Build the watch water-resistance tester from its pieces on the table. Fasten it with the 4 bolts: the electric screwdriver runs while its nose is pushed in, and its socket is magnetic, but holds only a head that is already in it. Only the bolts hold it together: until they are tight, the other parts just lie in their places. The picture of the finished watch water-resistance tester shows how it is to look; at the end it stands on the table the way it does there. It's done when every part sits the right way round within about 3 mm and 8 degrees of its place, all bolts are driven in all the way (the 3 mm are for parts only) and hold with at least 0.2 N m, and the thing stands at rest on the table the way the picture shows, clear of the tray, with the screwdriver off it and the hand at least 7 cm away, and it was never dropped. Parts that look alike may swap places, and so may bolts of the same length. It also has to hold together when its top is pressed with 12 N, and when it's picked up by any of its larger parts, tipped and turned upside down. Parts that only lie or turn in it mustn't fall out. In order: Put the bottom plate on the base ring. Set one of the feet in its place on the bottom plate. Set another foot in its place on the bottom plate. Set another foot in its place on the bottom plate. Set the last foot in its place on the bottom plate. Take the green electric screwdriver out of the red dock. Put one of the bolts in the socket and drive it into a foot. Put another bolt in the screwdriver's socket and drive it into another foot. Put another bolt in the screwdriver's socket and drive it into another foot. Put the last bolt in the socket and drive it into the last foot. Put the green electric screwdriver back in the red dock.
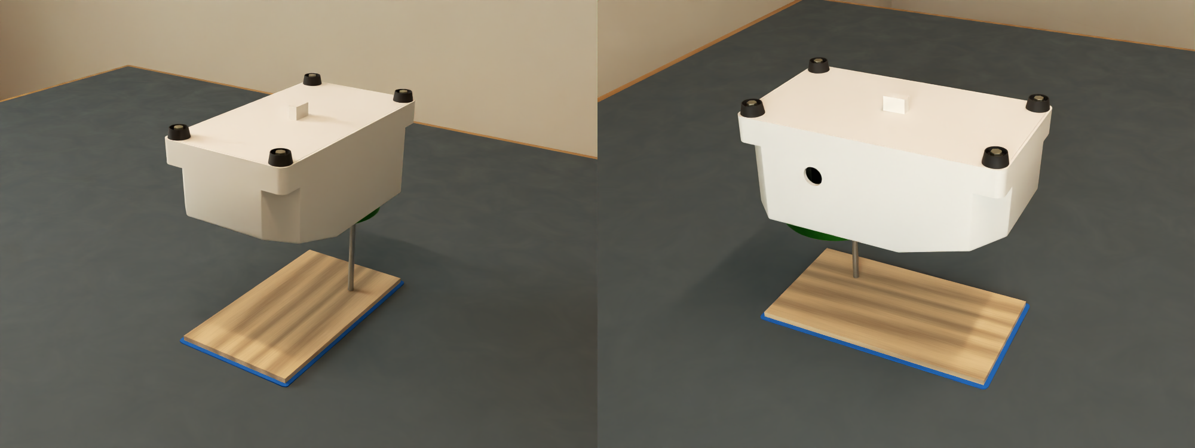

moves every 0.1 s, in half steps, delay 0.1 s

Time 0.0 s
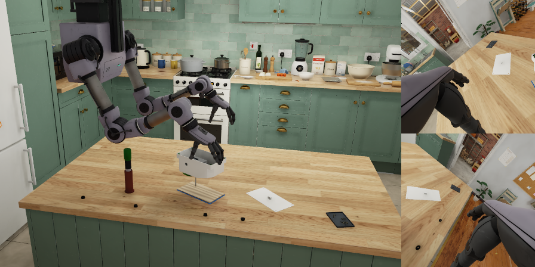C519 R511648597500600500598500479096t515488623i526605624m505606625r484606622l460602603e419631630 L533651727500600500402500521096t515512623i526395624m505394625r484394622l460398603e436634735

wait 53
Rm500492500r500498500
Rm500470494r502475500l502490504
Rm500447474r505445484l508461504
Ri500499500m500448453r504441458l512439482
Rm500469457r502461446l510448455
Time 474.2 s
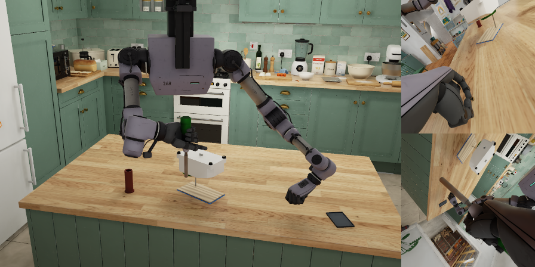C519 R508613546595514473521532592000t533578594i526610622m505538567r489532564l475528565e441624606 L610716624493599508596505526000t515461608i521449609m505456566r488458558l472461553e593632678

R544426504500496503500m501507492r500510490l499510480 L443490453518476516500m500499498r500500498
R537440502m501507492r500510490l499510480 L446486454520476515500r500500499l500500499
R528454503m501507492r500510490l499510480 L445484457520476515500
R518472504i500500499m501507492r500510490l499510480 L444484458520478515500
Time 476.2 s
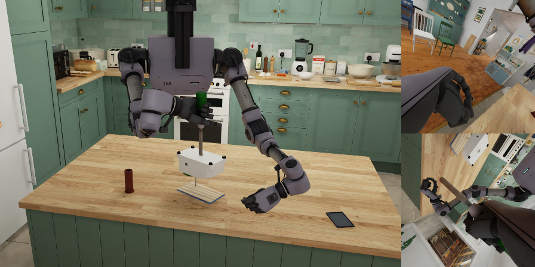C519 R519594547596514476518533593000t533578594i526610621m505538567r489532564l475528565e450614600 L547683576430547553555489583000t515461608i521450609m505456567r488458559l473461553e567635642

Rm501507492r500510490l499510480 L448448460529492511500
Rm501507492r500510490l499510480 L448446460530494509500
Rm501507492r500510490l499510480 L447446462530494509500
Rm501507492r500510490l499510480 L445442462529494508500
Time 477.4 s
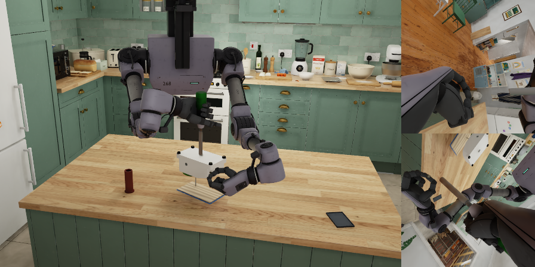C519 R519594547596514476518533593000t533578594i526610621m505538567r489532564l475528565e450614600 L513646554419496559551445566000t515461608i521450609m505456567r488458559l473461553e550625623

Rm501507492r500510490l499510480 L488486494
Rm501507492r500510490l499510480 L496496498t502497499
Rm501507492r500510490l499510480
Rm501507492r500510490l499510480
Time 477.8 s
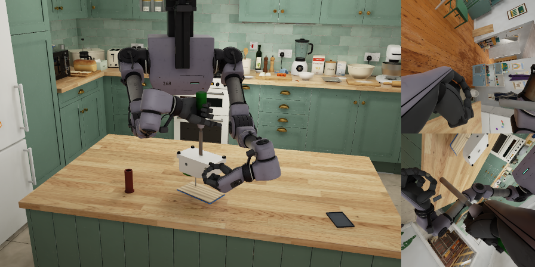C519 R519594547596514476518533593000t533578594i526610621m505538567r489532564l475528565e450614600 L509642553419492559552442563000t515461608i521450609m505456567r488458559l473461553e548624621

Rm501507492r500510490l499510480
Rm501507492r500510490l499510480 B498500500
Rm501507492r500510490l499510480 B491502500
Rm501507492r500510490l499511480 B480504500
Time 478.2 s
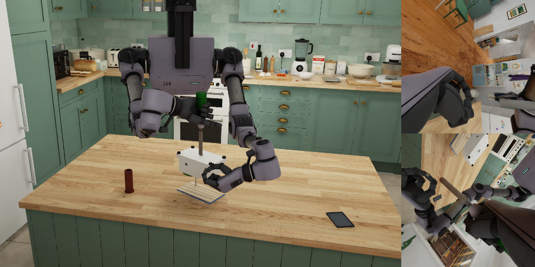C519 R519594548596514476518533593000t533578594i526610621m505538567r489532564l475528565e450614601 L509642553419492559552442563000t516461608i521450609m505456567r488458559l473461553e548624621

Rm501507492r500510490l499511480 B467506500
Rm501507492r500510490l499510480 B455507500
Rm501507492r500510490l499510480 B447509499
Rm501507492r500510490l499510480 B441510499
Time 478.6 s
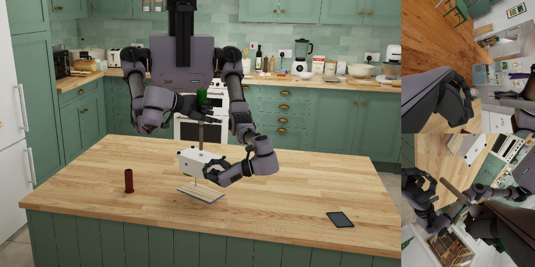C519 R520594560596514476518533593000t533578594i526610621m505538567r489532564l475528565e451614613 L510642565419492559552442563000t516461608i521450609m505456567r488458559l473461553e548624634

Rm501507492r500510490l499510480 B436511499
Rm501507492r500510490l499510480 B435511500
Rm501507492r500510490l499510480 B435511500
Rm501507492r500510490l499511480 B439511500
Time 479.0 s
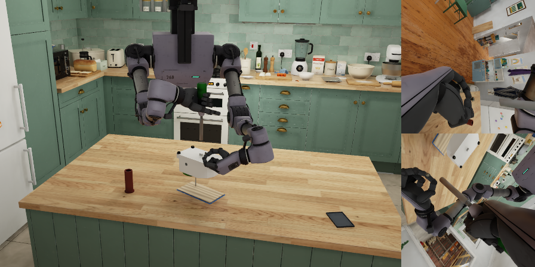C519 R520594587596515476518533593000t533578594i526610621m505538567r489532564l475528565e451614640 L510642592420492559552442563000t516461608i521450609m505456567r488458559l473461553e549624660

Rm501507492r500510490l499511480 B446510499
Rm501507492r500510490l499510480 B454508499
Ri500500499m501507492r500510490l499510480 B464506500
Rm501507492r500510490l499510480 B476504500
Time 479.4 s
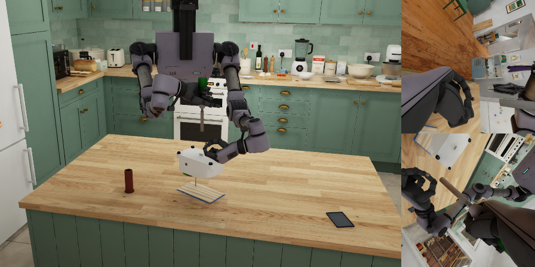C519 R521594611596514476518533593000t533578594i526610621m505538567r489532564l475528565e452614664 L511642616420492559552442563000t516461608i521450609m505456567r488458559l473461553e549624684

Rm501507492r500510490l499510480 B488502500
Rm501507492r500510490l499510480
Rm501507492r500510490l499510480
Ri500500501m501507492r500510490l499511480
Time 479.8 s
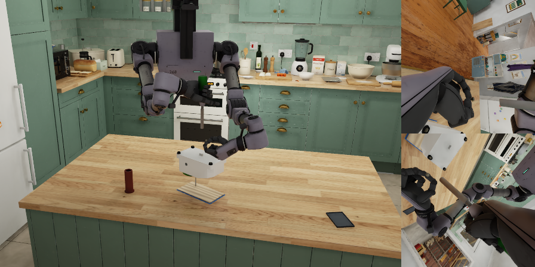C519 R521594618596514476518533593000t533578594i526610621m505538567r489532564l475528565e452614671 L511642623420492559552442563000t516461608i521450609m505456567r488458559l473461553e549624691

Rm501507492r500510490l499511480
Rm501507492r500510490l499510480
Rm501507492r500510490l499510480
Rm501507492r500510490l499510480
Rm501507492r500510490l499510480
Rm501507492r500510490l499510480
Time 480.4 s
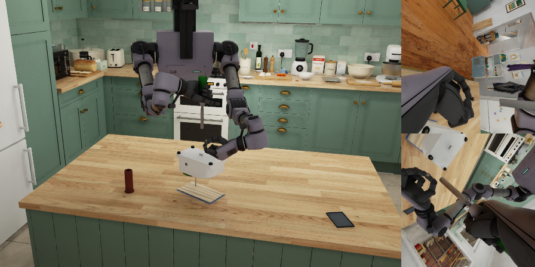C519 R521594617596514476518533593000t533578594i526610621m505538567r489532564l475528565e452614670 L511642623420492559552442563000t516461608i521450609m505456567r488458559l473461553e549624691

Rm501507492r500510490l499510480
Rm501507492r500510490l499511480
Rm501507492r500510490l499511480
R502502499m501507492r500510490l499510480 L502496499
R503510498m501507492r500510490l499510480 L502486496
R503516498m501507492r500510490l499510480 L502476493
R502520499m501507492r500510490l499510480 L502474496
R499518498m501507491r500510490l499510480 L502478499
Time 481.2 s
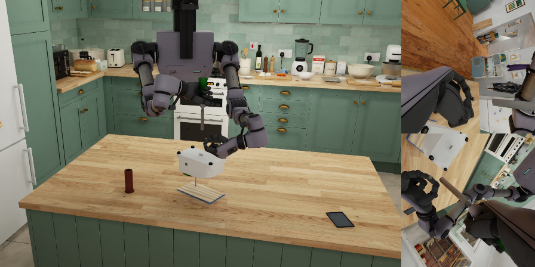C519 R521596617596514476518533593000t533578594i526610621m505538567r489532564l475528565e452615671 L511639622420492559552442563000t516461608i521450609m505456567r488458559l473461553e550623690

R500512500m501507491r500510490l499510480 L500488500
Rm501507492r500510490l499511480
Rm501507492r500510490l499511480
Rm501507492r500510490l499511480
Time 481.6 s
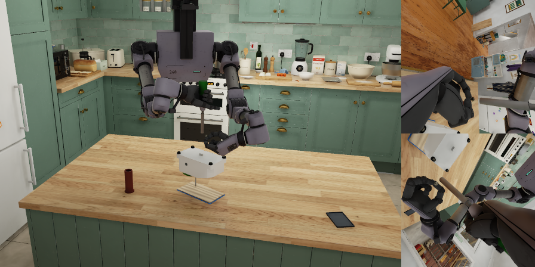C519 R521599617596514476518533593000t533578594i526610621m505537566r489532564l475528565e452616672 L511636622420492559552442563000t516461608i521450609m505456567r488458559l473461553e550623690

Rm501507492r500510490l499510480
Ri500500499m501507492r500510490l499510480
Rm501507492r500510490l499510480
Rm501507492r500510490l499511480
Rm501507492r500510490l499511480
Ri500500501m501507492r500510490l499511480
Rm501507492r500510490l499510480
Ri500499501m501507492r500510490l499510480
Rm501507492r500510490l499511480
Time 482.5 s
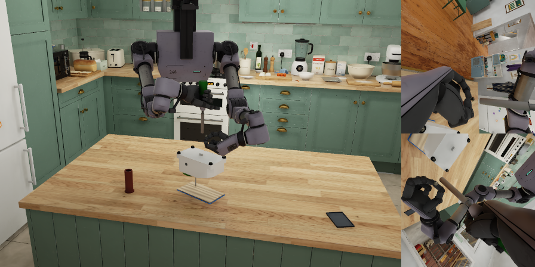C519 R521599617596514476518533593000t533578594i526610621m505537566r489532564l475528565e452616672 L511636622420492559552442563000t516461608i521450609m505456567r488458559l473461553e550623690

Rm501507492r500510490l499511480
Rm501507492r500510490l499511480
Ri500501500m501507492r500510490l499510480
Rm501507492r500510490l499510480
Rm501507492r500510490l499511480
Rm501507492r500510490l499511480
Ri500501499m501507492r500510490l499511480
Rm501507492r500510490l499510480
Ri500500499m501507492r500510490l499510480
Rm501507492r500510490l499511480
Ri500499500m501507492r500510490l499511480
Rm501507492r500510490l499511480
Ri500500501m501507492r500510490l499510480 Li500505497
Rm501507492r500510490l499510480 L497500500502500509500
Ri500499501m501507493r500510490l499511480 L491500502503502520500
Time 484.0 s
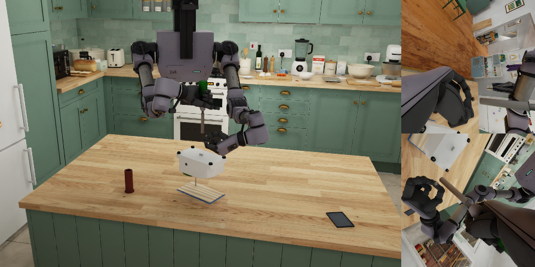C519 R521599617596514476518533593000t533578594i527611621m505537566r489532564l475528565e452616672 L511636622420492559552442563000t516461608i521450609m505456567r488458559l473461553e550623690

Rm501507493r500510490l499511480 L487500506507504528500
Rm501507493r500510490l499511480 L485500507508504532500
Rm501507492r500510490l499510480 L485500507508504532500
Rm501507492r500510490l499510480 L487496506505504529500
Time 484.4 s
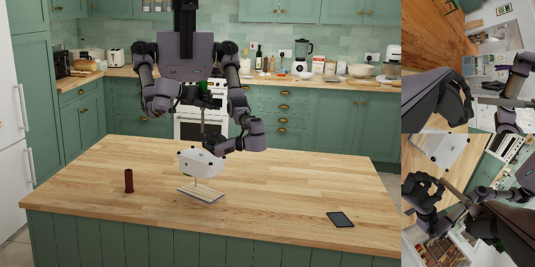C519 R521599617596514476518533593000t533578594i526610622m505538567r489532564l475528565e452616672 L509636623424475560563450559000t516461608i521450609m505456567r488458559l473461553e550622689

R499498498m501507492r500510490l499510480 L490494503504502518500
Rm501507492r500510490l499510480
Rm501507492r500510490l499510480 L498496501
Ri500500499m501507492r500510490l499510480 L500496500500500500500
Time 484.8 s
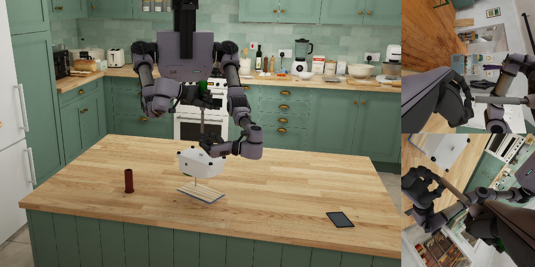C519 R521599617596514476518533593000t533578594i526610622m505538567r489532564l475528565e452616672 L507634624429463560570457557000t516461608i521450609m505456567r488458559l473461553e550620687

Rm501507492r500510490l499511480 L500496500
R500500500m501507492r500510490l499511480
Ri500499500m501507492r500510490l499510480 L500496500
Rm501507492r500510490l499510480 L498496501
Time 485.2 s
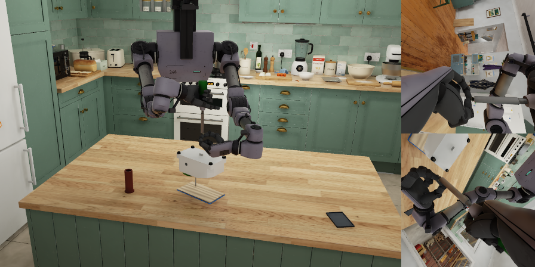C519 R521599617596515476518533593000t533578594i526610621m505538567r489532564l475528565e452616672 L507634624429463560570457557000t516461608i521450609m505456567r488458559l473461553e550620688

Rm501507492r500510490l499511480 L496498501
Ri500499501m501507492r500510490l499511480 L496498501
Rm501507492r500510490l499510480
Rm501507492r500510490l499510480 L498498501t502497500
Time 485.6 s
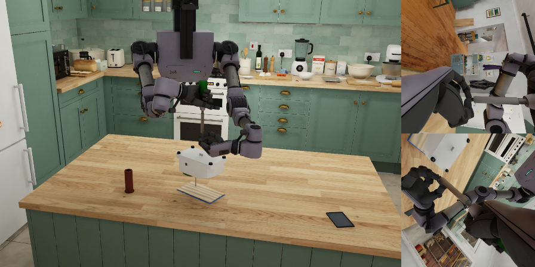C519 R521599617596515476518533593000t533578594i526609621m505538567r489532564l475528565e452616672 L507634624429463560571457557000t515461608i521450609m505456567r488458559l473461553e549621688

Ri500501500m501507492r500510490l499511480 L500498500492502493500
Ri500502500m501507492r500510490l499511480 L502498499483502485500
Ri500502500m501507492r500510490l499511480 L505496496478502479500
Rm501507492r500510490l499510480 L505496496477504477500
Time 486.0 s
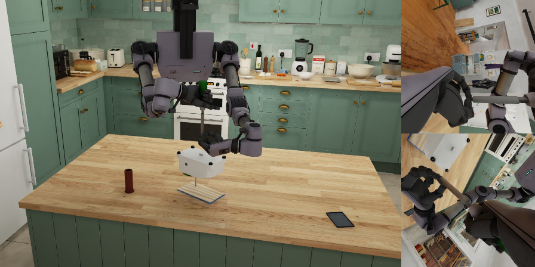C519 R521599617596515476518533593000t533578594i526609622m505538567r489532564l475528565e452616672 L506634624428470563569457558000t516461608i521449610m505456567r488458559l473461553e549621688

Ri500501500m501507492r500510490l499510480 L503496495480496480500
Rm501507492r500510490l499510480 L502496496485486484500t501497499
Rm501507492r500510490l499510480 L503498500493480491500
Rm501507492r500510490l499510480 L502498503498478497500
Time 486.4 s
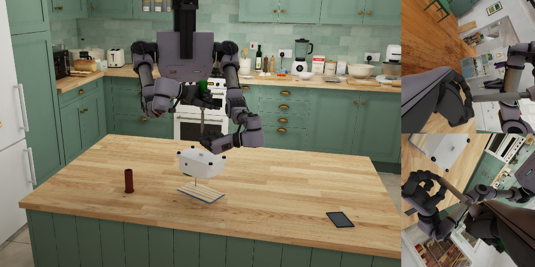C519 R521599617596515476518533593000t533578594i527611621m505538567r489532564l475528565e452616672 L507634623423490563560457567000t516461609i521449610m505456567r488458559l473461553e548624691

Rm501507492r500510490l499510480 L501498502498476501500
Rm501507492r500510490l499511480 L501498502498476501500
Ri500499499m501507492r500510490l499511480 L501498502500476500500
Rm501507492r500510490l499510480 L501498502500476500500
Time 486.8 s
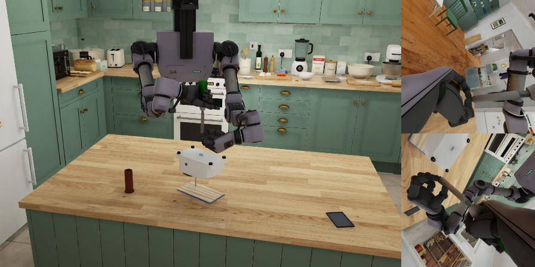C519 R521599617596515476518533593000t533578594i527611621m505538567r489532564l475528565e452616672 L507634623413492550548457577000t516461609i521449610m505456567r488458559l473461553e548633700

Ri500500499m501507492r500510490l499510480 L501500502501490502500
Rm501507492r500510490l499510480 L500500500501508502500
Ri500499500m501507492r500510490l499511480 L500496497500514500500
Rm501507492r500510490l499511480
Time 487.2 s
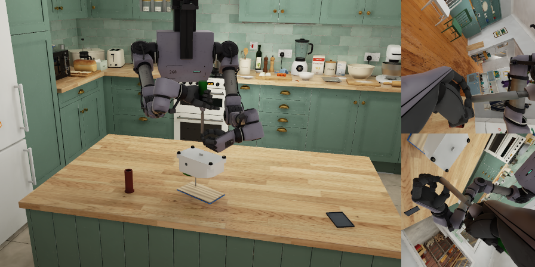C519 R521599617596514476518533593000t533578594i527611621m505538567r489532564l475528565e452616672 L507634624410492543542457580000t516461609i521449610m505456567r488458559l473461553e548636704

Rm501507492r500510490l499511480
Ri500501500m501507492r500510490l499510480 L500500500
Rm501507492r500510490l499510480
Ri500500501m501507492r500510490l499510480
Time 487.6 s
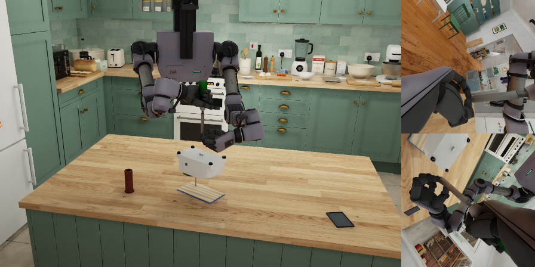C519 R521599617596515476518533593000t533578594i526610621m505538567r489532564l475528565e452616672 L507633623412492546545457578000t516461609i521449610m505456567r488458559l473461553e548634702

Rm501507492r500510490l499511480
Rm501507492r500510490l499511480
Rm501507492r500510490l499510480
Rm501507492r500510490l499510480
Rm501507492r500510490l499510480
Rm501507492r500510490l499511480
Rm501507492r500510490l499511480 L500500500
Rm501507492r500510490l499510480
Rm501507492r500510490l499510480
Rm501507492r500510490l499510480
Rm501507492r500510490l499511480
Rm501507492r500510490l499511480
Rm501507492r500510490l499510480
Ri500501499m501507492r500510490l499510480
Rm501507492r500510490l499510480
Rm501507492r500510490l499511480 L500502500
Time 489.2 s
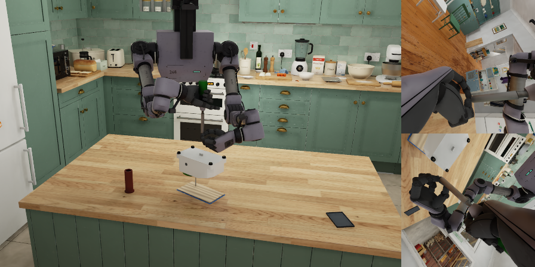C519 R521599617596514476518533593000t533578594i526610621m505538566r489532564l475528565e452616672 L507633623412492546545457578000t516461609i521449610m505456567r488458559l473461553e548634702

Rm501507492r500510490l499511480
Ri500499500m501507492r500510490l499510480
Rm501507492r500510490l499510480
Ri500499501m501507492r500510490l499510480
Ri500498501m501507492r500510490l499511480
Ri500499501m501507492r500510490l499511480
Ri500500501m501507492r500510490l499510480
